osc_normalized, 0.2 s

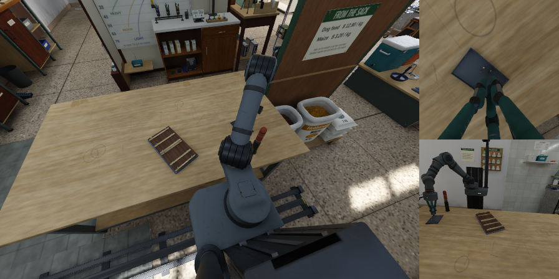R 532 -267 56, 1 -8 -100, 10 -99 8, 12. Base. Camera 8 148 778, 54 -16 -83, -29 -96 0

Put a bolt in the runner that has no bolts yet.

[0.071, 0.018, 0.006, 0.000, 0.000, 0.083, 0.82, 0.000, 0.000, 0.000]
